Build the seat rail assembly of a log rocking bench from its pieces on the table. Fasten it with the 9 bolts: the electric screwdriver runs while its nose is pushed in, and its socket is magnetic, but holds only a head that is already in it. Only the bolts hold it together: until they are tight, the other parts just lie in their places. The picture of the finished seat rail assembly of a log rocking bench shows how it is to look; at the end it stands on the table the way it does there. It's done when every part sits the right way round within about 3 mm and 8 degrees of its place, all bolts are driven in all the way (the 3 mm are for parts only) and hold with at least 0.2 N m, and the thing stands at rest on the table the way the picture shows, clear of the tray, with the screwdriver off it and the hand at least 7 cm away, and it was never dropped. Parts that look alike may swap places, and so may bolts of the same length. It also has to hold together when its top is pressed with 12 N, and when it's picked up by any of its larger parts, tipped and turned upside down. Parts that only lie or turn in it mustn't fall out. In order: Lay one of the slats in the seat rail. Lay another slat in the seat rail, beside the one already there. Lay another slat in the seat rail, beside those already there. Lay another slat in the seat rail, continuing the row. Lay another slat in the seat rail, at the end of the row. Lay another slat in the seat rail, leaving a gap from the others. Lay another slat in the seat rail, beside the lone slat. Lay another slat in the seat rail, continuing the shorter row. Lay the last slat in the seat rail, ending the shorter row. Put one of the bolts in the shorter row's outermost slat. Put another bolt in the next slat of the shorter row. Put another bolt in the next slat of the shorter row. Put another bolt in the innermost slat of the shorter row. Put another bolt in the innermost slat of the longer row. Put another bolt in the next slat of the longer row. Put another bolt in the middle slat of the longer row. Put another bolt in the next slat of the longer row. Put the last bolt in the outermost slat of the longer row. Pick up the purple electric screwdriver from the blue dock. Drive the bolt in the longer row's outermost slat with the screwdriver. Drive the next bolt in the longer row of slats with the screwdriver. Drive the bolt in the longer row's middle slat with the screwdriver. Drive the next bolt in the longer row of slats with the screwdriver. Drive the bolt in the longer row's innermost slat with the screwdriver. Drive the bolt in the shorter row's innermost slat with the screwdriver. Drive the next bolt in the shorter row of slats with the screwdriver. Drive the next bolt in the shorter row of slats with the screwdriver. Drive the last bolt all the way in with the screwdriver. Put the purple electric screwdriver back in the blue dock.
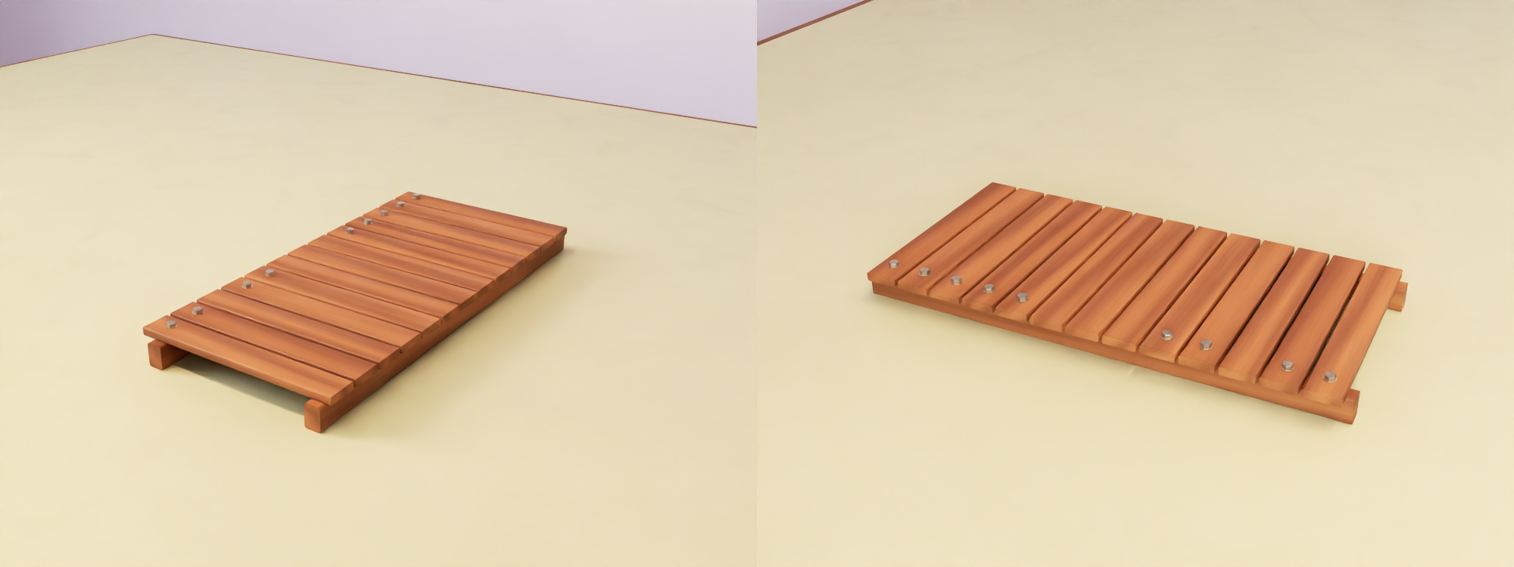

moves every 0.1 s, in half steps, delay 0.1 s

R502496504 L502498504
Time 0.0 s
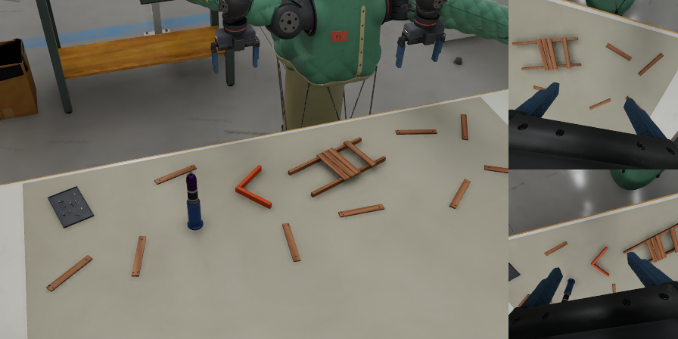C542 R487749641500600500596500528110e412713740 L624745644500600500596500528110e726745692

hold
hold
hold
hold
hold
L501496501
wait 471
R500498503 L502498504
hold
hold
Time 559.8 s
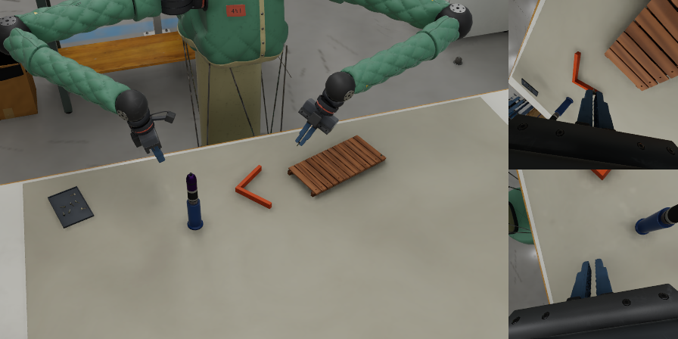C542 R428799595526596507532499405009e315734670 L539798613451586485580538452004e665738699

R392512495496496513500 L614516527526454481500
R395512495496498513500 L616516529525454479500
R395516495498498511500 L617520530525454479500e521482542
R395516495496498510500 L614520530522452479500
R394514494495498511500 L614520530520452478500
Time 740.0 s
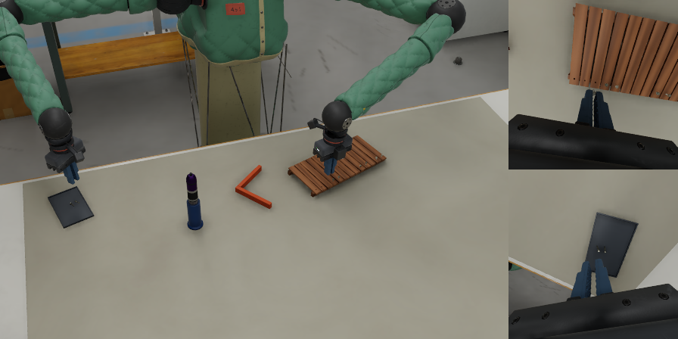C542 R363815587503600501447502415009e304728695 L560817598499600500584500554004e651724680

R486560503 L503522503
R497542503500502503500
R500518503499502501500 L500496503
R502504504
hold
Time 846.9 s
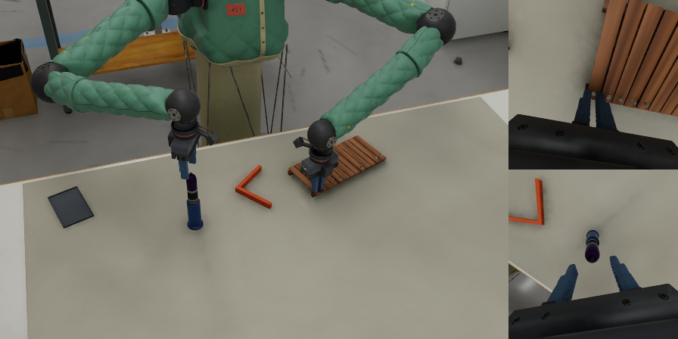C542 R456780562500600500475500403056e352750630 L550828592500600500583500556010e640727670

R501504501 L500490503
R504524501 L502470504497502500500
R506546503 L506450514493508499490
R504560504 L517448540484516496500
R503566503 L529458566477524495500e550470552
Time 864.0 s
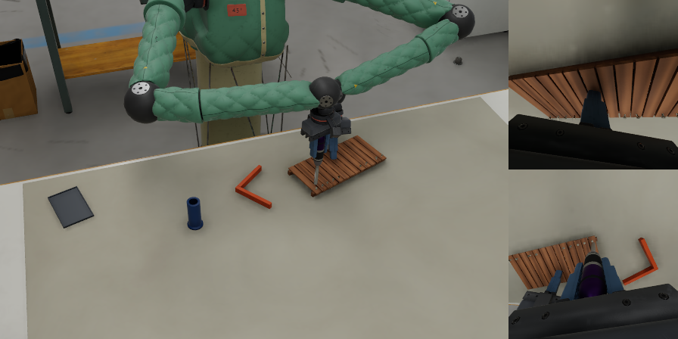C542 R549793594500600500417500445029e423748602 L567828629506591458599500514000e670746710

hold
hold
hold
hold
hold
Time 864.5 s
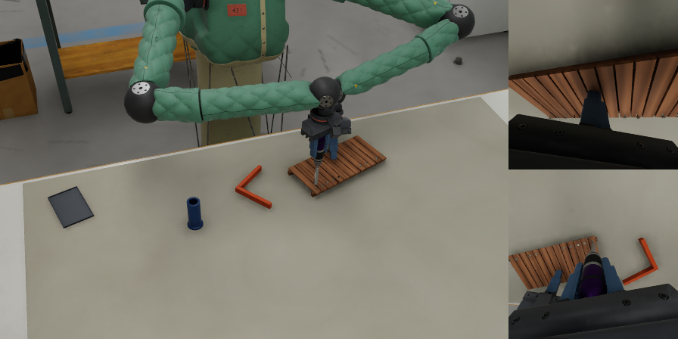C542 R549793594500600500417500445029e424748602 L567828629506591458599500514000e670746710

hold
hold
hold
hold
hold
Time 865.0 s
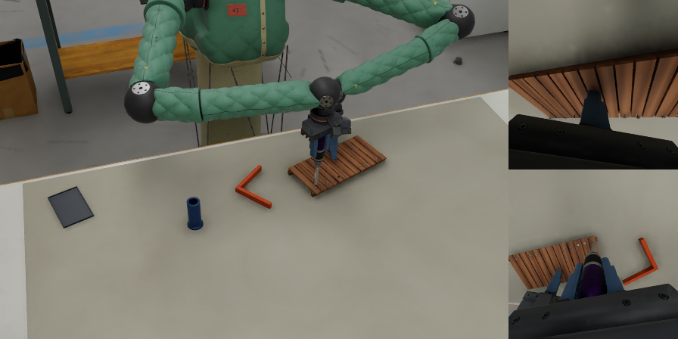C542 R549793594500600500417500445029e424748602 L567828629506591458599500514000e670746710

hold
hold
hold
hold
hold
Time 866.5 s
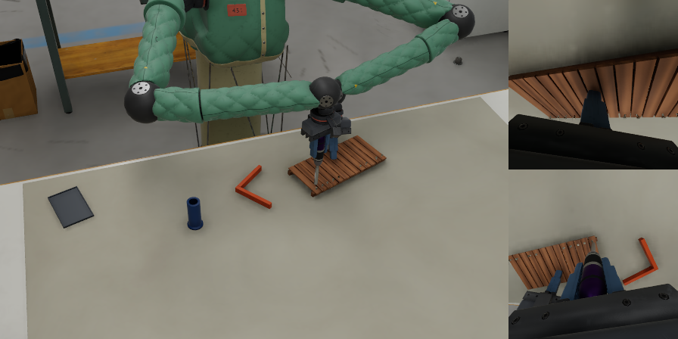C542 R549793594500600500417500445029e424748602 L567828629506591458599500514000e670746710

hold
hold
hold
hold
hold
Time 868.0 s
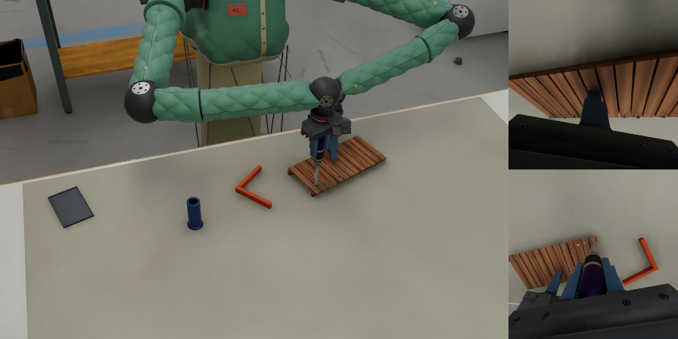C542 R549793594500600500417500445029e424748602 L567828629506591458599500514000e670746710

hold
hold
hold
hold
hold
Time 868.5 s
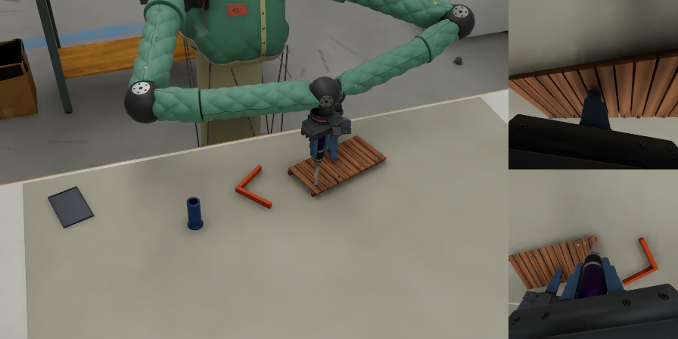C542 R549793594500600500417500445029e424748602 L567828629506591458599500514000e670746710

hold
hold
hold
hold
hold
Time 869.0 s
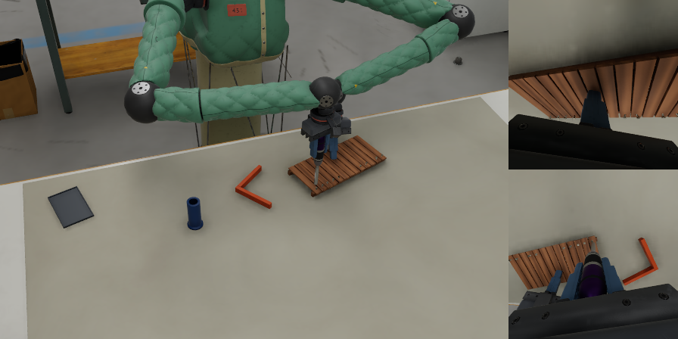C542 R549793594500600500417500445029e424748602 L567828629506591458599500514000e670746710

hold
hold
hold
hold
hold
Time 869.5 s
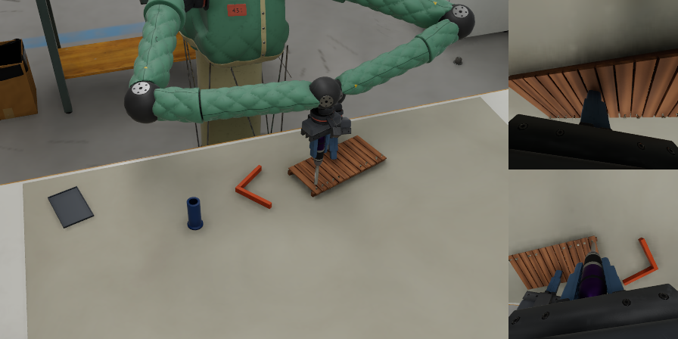C542 R549793594500600500417500445029e424748602 L567828629506591458599500514000e670746710

hold
hold
hold
hold
hold
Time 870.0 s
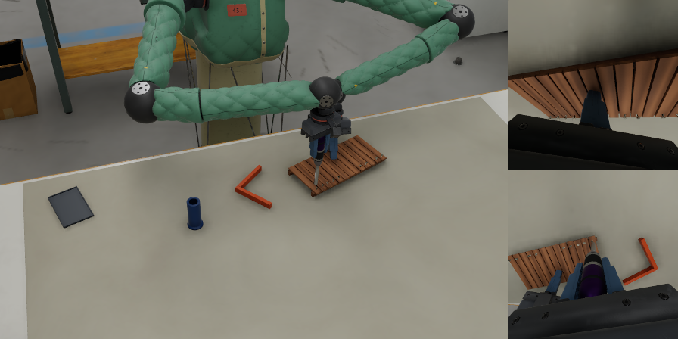C542 R549793594500600500417500445029e424748602 L567828629506591458599500514000e670746710

hold
hold
hold
hold
hold
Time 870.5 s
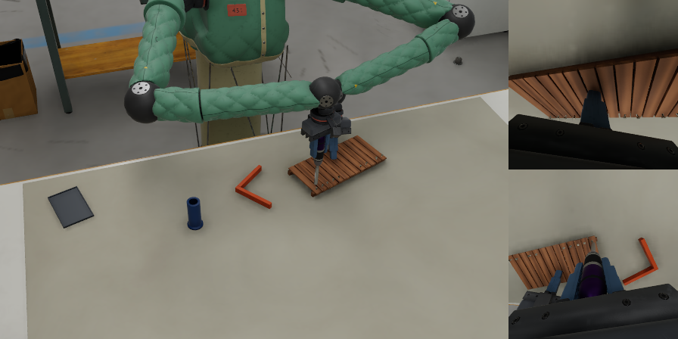C542 R549793594500600500417500445029e424748602 L567828629506591458599500514000e670746710

hold
hold
hold
hold
hold
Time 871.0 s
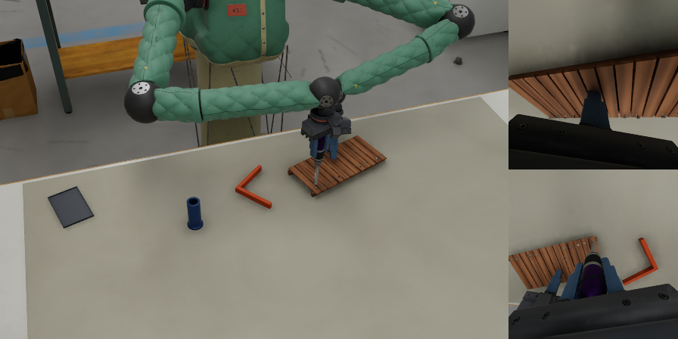C542 R549793594500600500417500445029e424748602 L567828629506591458599500514000e670746710

R500502500
R504508498
R504512498
R501510499
R499506499
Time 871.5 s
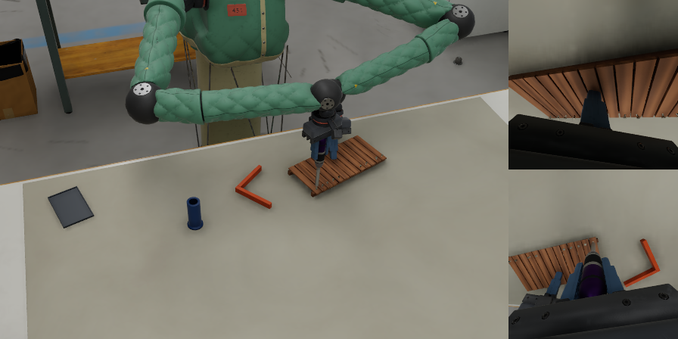C542 R550795594500600500417500444029e424749602 L567828629506591458599500514000e670746710

R499500501
R499498501
R499498501
R499498501
hold
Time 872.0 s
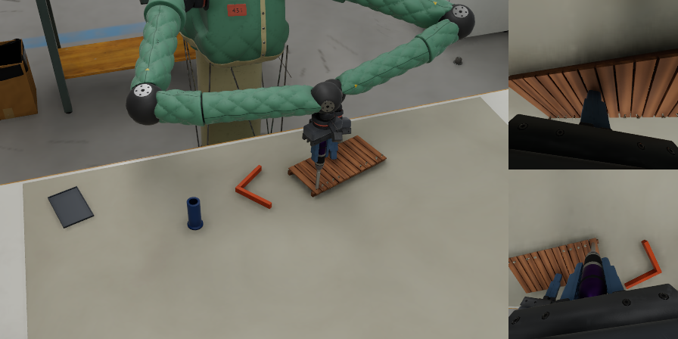C542 R550796593500600500417500445029e425750602 L567828629506591458599500514000e670746710

hold
R499498501
hold
hold
hold
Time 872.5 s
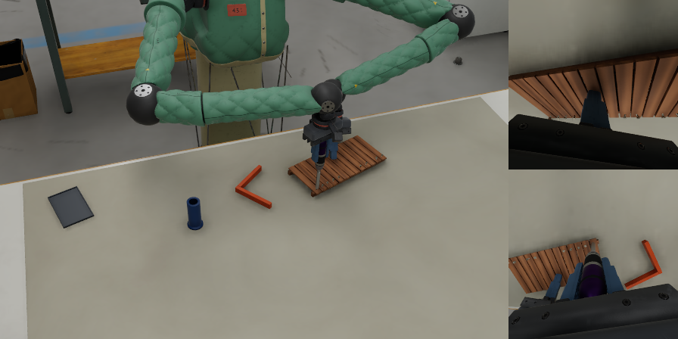C542 R551797594500600500417500445029e425750602 L567828629506591458599500514000e670746710

R497498500
hold
R497500500
hold
hold
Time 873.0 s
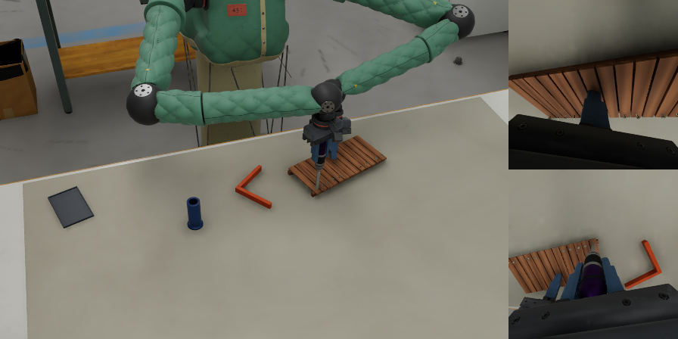C542 R550797593500600500417500445029e425750602 L567828629506591458599500514000e670746710

hold
hold
hold
hold
R499496501
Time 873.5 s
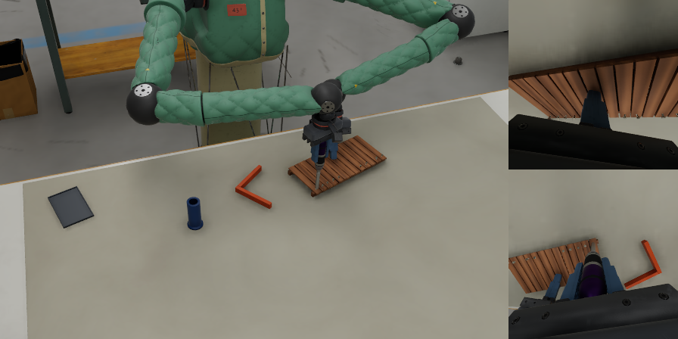C542 R550797593500600500417500445029e425750602 L567828629506591458599500514000e670746710

R499490501
R497480503
R495472506
R493470507
R496480504
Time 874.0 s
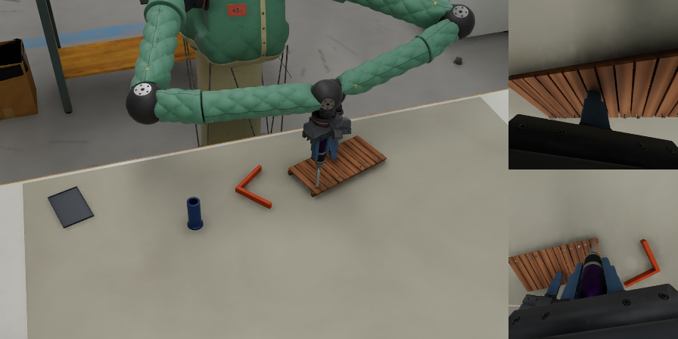C542 R550794594500600500417500445029e424749602 L567828629506591458599500514000e670746710

hold
hold
hold
hold
hold
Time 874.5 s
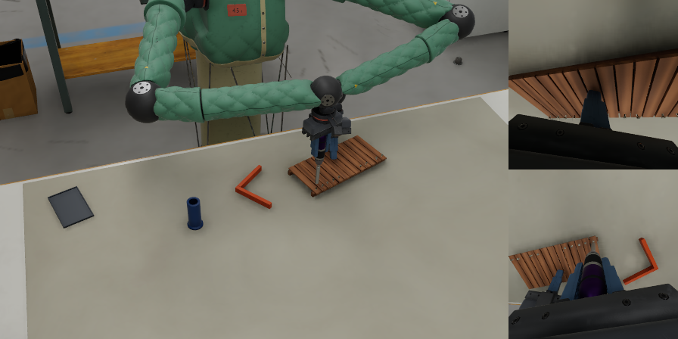C542 R550792594500600500417500445029e424748602 L567828629506591458599500514000e670746710

hold
hold
hold
hold
hold
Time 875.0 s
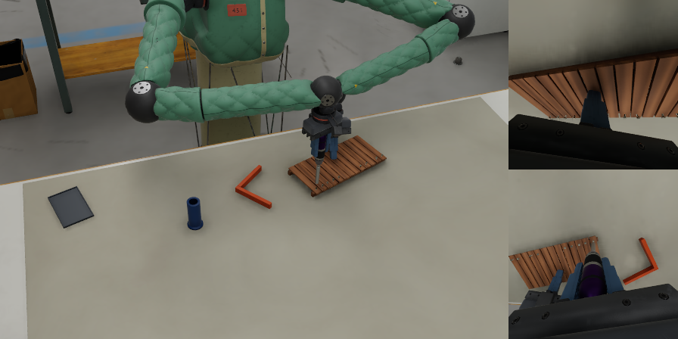C542 R550792594500600500417500445029e424748602 L567828629506591458599500514000e670746710

hold
hold
hold
hold
hold
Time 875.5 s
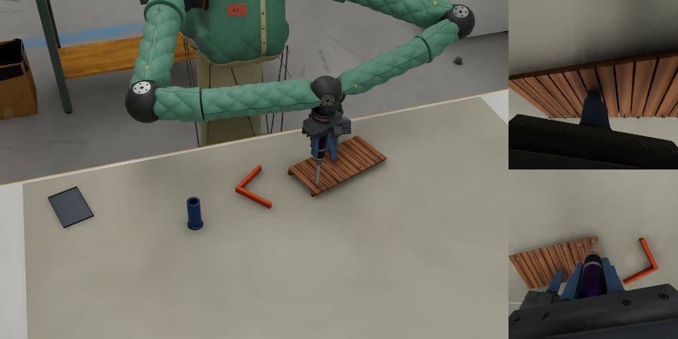C542 R550792594500600500417500445029e424748602 L567828629506591458599500514000e670746710

hold
hold
hold
hold
hold
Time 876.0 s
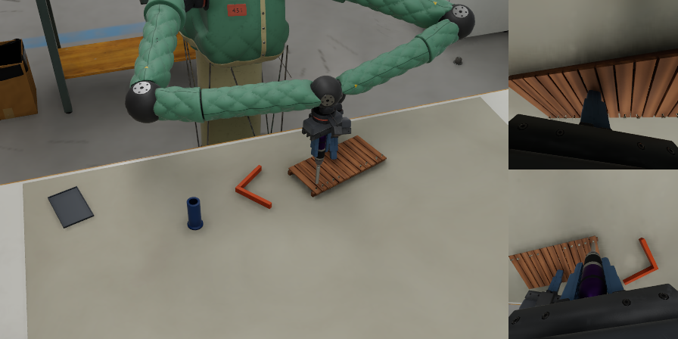C542 R550792594500600500417500445029e424748602 L567828629506591458599500514000e670746710

hold
hold
hold
hold
hold
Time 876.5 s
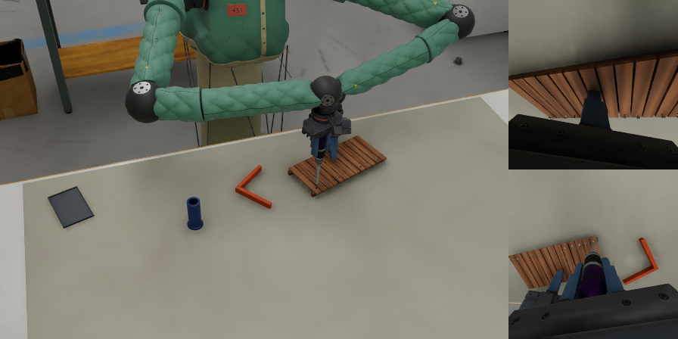C542 R550792594500600500417500445029e424748602 L567828629506591458599500514000e670746710

hold
hold
hold
hold
hold
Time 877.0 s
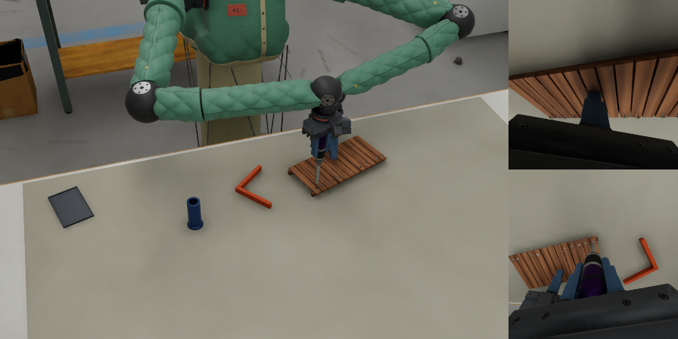C542 R550792594500600500417500445029e424748602 L567828629506591458599500514000e670746710

hold
hold
hold
hold
hold
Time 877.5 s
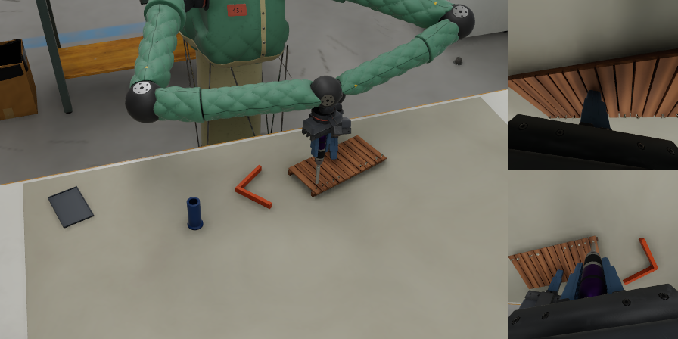C542 R550792594500600500417500445029e424748602 L567828629506591458599500514000e670746710

hold
hold
hold
hold
hold
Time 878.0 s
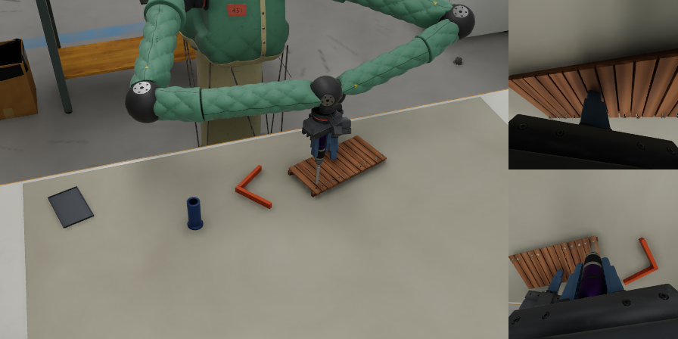C542 R550792594500600500417500445029e424748602 L567828629506591458599500514000e670746710

hold
hold
hold
hold
hold
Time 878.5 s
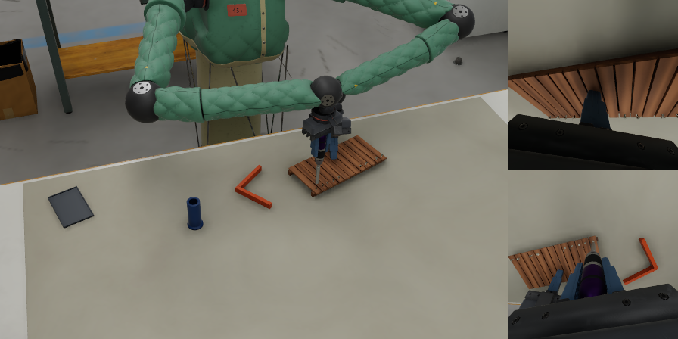C542 R550792594500600500417500445029e424748602 L567828629506591458599500514000e670746710

hold
hold
hold
hold
hold
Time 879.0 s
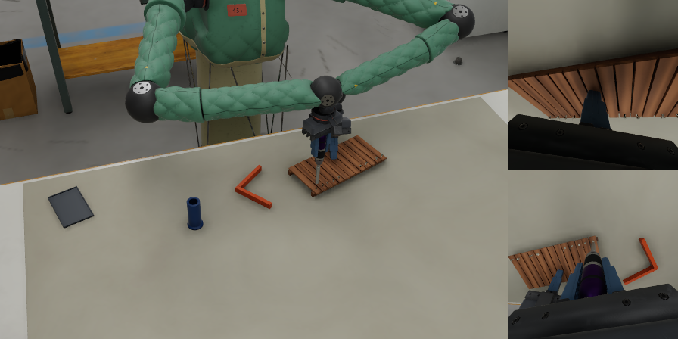C542 R550792594500600500417500445029e424748602 L567828629506591458599500514000e670746710

hold
hold
hold
hold
hold
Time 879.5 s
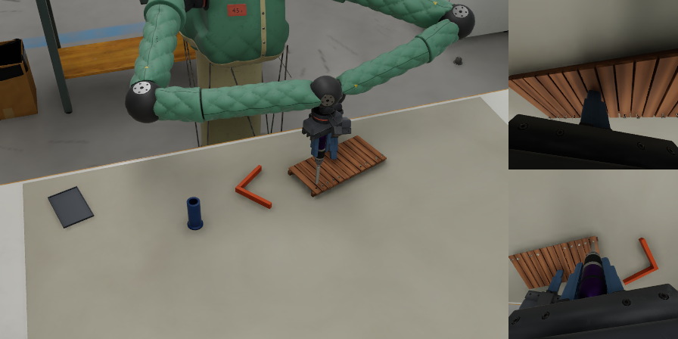C542 R550792594500600500417500445029e424748602 L567828629506591458599500514000e670746710

hold
hold
hold
hold
hold
hold
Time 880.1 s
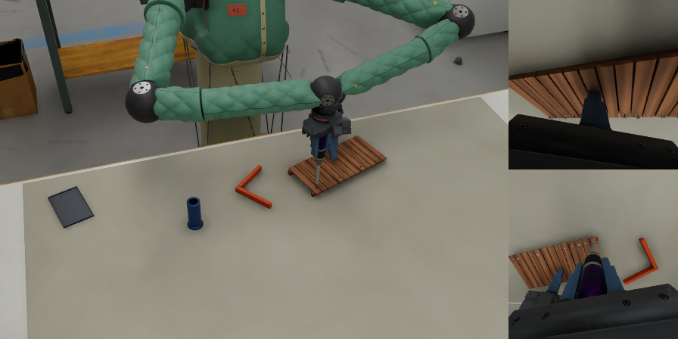C542 R550792594500600500417500445029e424748602 L567828629506591458599500514000e670746710

hold
hold
hold
hold
hold
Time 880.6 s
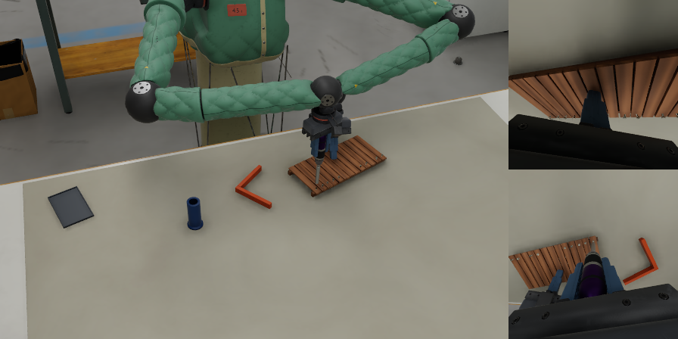C542 R550792594500600500417500445029e424748602 L567828629506591458599500514000e670746710

hold
hold
hold
hold
hold
hold
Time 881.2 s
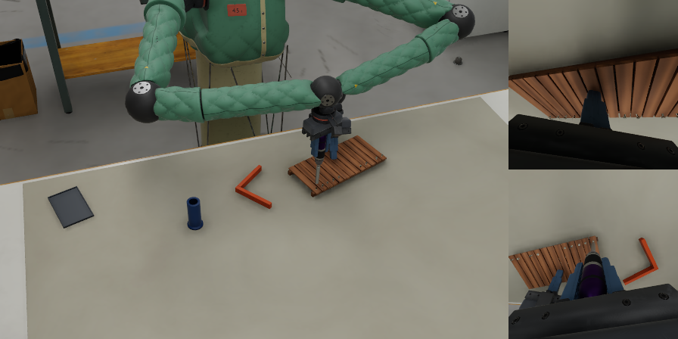C542 R550792594500600500417500445029e424748602 L567828629506591458599500514000e670746710

hold
hold
hold
R497496500500502500500
R499502501500520500500
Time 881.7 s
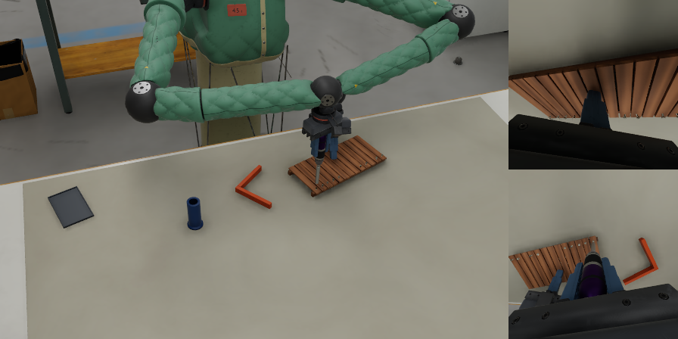C542 R550792594500600500417500445029e424748602 L567828629506591458599500514000e670746710

R500510500500544500500
R501516499500550500500
R501516499500542500500
R500508500500524500500
R499502501
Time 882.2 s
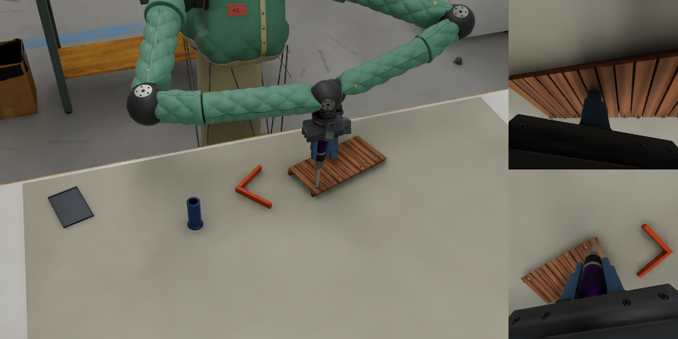C542 R550795594500600500404500474029e425751602 L567828629506591458599500514000e670746710

R497498503
R497500503
hold
hold
R499498501
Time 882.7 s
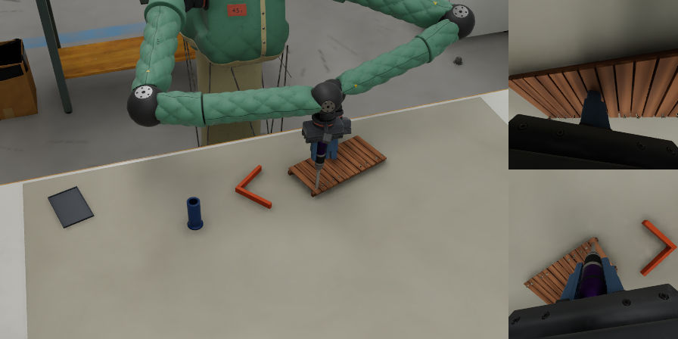C542 R550797594500600500403500477029e425751602 L567828629506591458599500514000e670746710

hold
R497500500
hold
hold
hold
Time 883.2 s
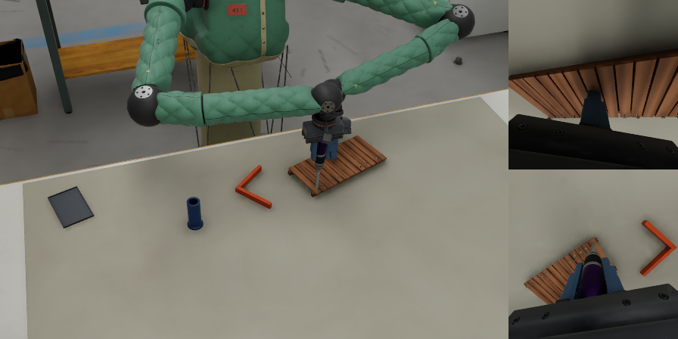C542 R550797593500600500403500477029e425751602 L567828629506591458599500514000e670746710

hold
hold
hold
hold
hold
